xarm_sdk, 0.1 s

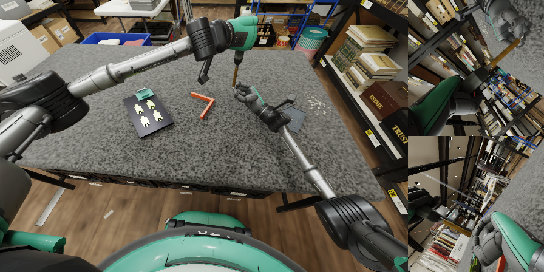R 600 -46 152, -4 97 26, 100 4 3, 0, tips 18 40 107, 19 53 109, 7 45 63, -10 43 56, -22 42 51. L 662 -45 321, 100 2 -8, -1 98 19, 0, tips 34 -64 103, 20 -39 67, 5 -38 67, -9 -33 64, -21 -31 62. Base. Camera 137 8 509, 55 7 -83, 10 -99 -1
right.set_servo_cartesian([599.8, -46.0, 152.5, 5.7, -75.0, -93.5])
right.set_gripper_position(0)
right.move_thumb(17.5, 40.5, 106.7)
right.move_index(19.3, 52.6, 108.7)
right.move_middle(6.9, 44.9, 62.8)
right.move_ring(-9.8, 42.8, 56.4)
right.move_little(-21.9, 41.8, 50.6)
left.set_servo_cartesian([661.8, -45.2, 321.2, 112.7, 78.1, 113.5])
left.set_gripper_position(0)
left.move_thumb(34.5, -63.7, 103.0)
left.move_index(20.1, -38.8, 66.5)
left.move_middle(5.2, -37.5, 66.9)
left.move_ring(-9.3, -33.0, 63.7)
left.move_little(-21.2, -31.0, 61.7)
base.move(0.0, 0.0, 0.0)

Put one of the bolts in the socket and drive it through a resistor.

right.set_servo_cartesian([600.0, -45.0, 149.0, 5.8, -75.0, -93.6])
right.move_thumb(19.4, 46.3, 102.8)
right.move_index(19.8, 48.1, 106.0)
right.move_middle(6.8, 44.9, 63.4)
right.move_ring(-9.9, 43.0, 56.3)
right.move_little(-21.6, 41.8, 50.5)
left.set_servo_cartesian([661.6, -45.3, 321.5, 114.2, 78.2, 115.0])
left.move_thumb(34.0, -65.3, 102.0)
left.move_index(20.5, -46.8, 57.1)
left.move_middle(4.7, -44.2, 58.7)
left.move_ring(-10.0, -40.0, 52.6)
left.move_little(-22.0, -38.9, 47.1)
base.move(0.0, -0.3, 0.0)
